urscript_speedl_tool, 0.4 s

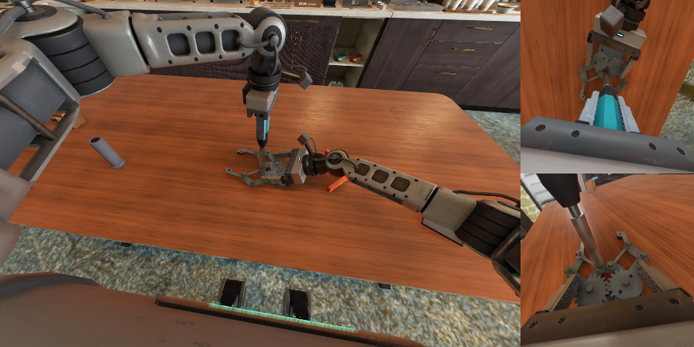R 37 448 381, -83 45 33, 37 0 93, 103. L 8 295 378, 0 100 1, -26 1 -97, 30. Base. Head 8 52. Camera 1241, 0 79 62, 100 0 0

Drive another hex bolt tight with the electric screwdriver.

speedl(in_tool([0.000, 0.000, 0.000, 0.00, 0.00, 0.00]), a=5) # right
rq_move(17) # right
speedl(in_tool([-0.002, -0.001, 0.005, 0.00, 0.00, 0.00]), a=5) # left
rq_move(208) # left
set_base([0.000, 0.000, 0.000])
set_head([0.00, 0.00])
